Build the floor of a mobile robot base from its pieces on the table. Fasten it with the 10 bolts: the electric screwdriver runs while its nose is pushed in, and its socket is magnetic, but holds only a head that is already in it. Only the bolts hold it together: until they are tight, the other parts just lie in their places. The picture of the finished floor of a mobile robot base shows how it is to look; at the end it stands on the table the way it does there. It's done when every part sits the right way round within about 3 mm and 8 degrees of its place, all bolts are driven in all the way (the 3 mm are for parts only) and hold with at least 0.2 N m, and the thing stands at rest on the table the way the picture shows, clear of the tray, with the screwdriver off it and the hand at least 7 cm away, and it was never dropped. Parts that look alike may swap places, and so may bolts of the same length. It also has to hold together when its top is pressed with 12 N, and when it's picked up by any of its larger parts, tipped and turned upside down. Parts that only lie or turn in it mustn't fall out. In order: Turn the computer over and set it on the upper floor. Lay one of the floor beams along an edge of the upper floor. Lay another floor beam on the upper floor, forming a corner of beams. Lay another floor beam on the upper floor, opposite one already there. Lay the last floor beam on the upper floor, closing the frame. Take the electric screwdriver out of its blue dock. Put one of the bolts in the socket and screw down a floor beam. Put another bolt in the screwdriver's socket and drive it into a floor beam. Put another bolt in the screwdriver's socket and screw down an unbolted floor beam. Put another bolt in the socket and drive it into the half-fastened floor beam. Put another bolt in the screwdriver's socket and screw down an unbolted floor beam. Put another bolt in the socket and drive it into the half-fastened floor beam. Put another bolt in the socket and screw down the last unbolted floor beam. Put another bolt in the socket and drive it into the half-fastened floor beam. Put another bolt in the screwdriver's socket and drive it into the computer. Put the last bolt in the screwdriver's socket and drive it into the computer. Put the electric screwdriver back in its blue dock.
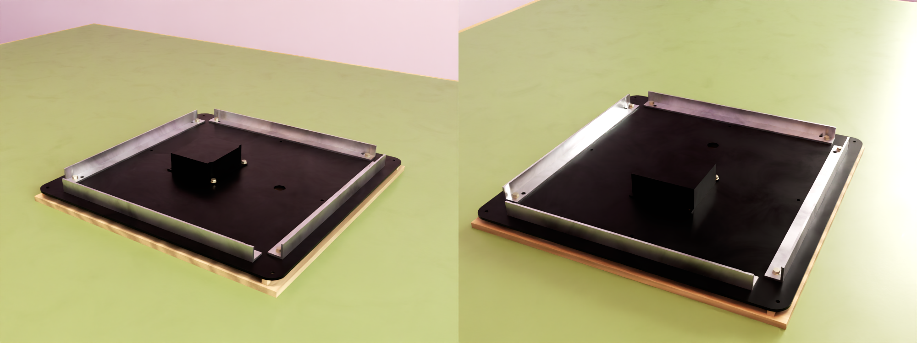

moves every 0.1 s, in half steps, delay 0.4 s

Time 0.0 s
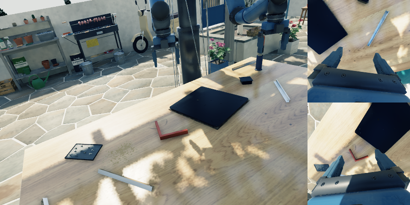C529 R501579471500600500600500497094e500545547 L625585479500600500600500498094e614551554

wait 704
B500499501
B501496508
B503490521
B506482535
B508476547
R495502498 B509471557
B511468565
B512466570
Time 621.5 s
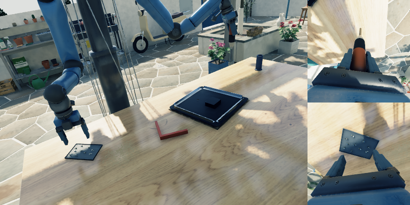C529 R391631416505600500593496535080e378571495 L609577559530595501496500600039e520557555

R482524509479432484500
R483522506478440487497
R486518503480452490500
R490512502485468495497
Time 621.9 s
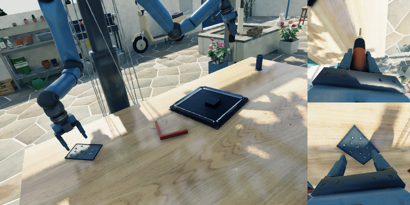C529 R388637418519598498563490577074e377571498 L609577559530595501496500600039e520557555

R494506502492482496500
R496502501497492499497
hold
R500500500500500500497
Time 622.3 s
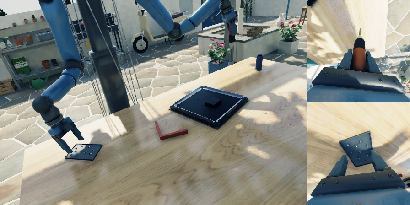C529 R385641419529596493530498595068e377571501 L609577559530595501496500600039e520557555

hold
R500500500500502500497
hold
R497498499500500500497
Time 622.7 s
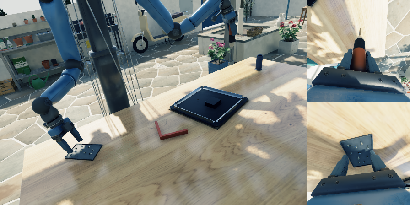C529 R385641419530595493526499597062e377571501 L609577559530595501496500600039e520557555

hold
R500500500500500500497
hold
R498500501500500500497
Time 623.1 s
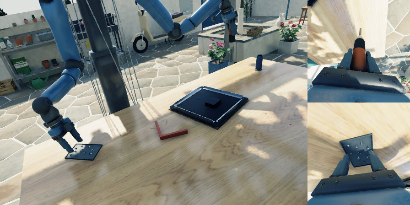C529 R385641419529595493527499596056e377571501 L609577559530595501496500600039e520557555

hold
R500500500500500500497
R500500500
R498500501500500500497
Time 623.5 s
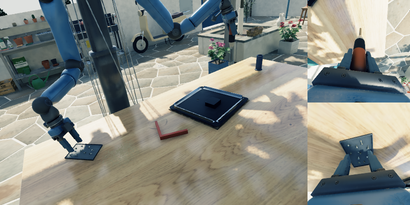C529 R385641419529595493527499596050e377571501 L609577559530595501496500600039e520557555

hold
R500500500500500500497
hold
R499504498500500500497
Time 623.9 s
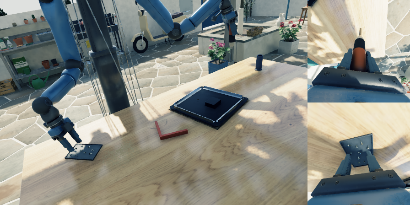C529 R385641419529595493527499596044e377571501 L609577559530595501496500600039e520557555

R497514497
R497520497500500500497
R497522499
R497522499499500498497
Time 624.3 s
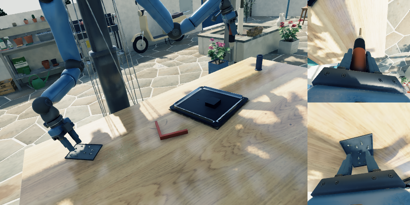C529 R385641419529595493527499596038e377571501 L609577559530595501496500600039e520557555

R498518501
R500512500498500501497
R500506500
R498502501500500500497
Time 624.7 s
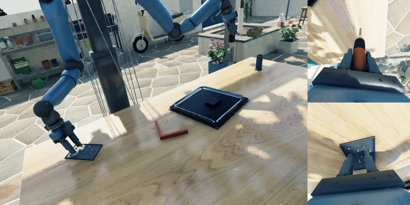C529 R384646418530595493527499596032e377571499 L609577559530595501496500600039e520557555

hold
R498502501500500500497
hold
R500502500500500500497
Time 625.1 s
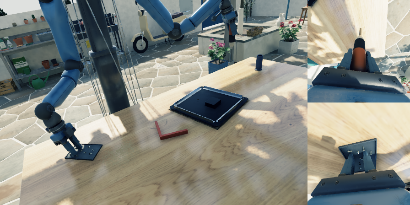C529 R384648418530595492526500596026e377571499 L609577559530595501496500600039e520557555

hold
R500502500500500500497
hold
R500502500500500500497
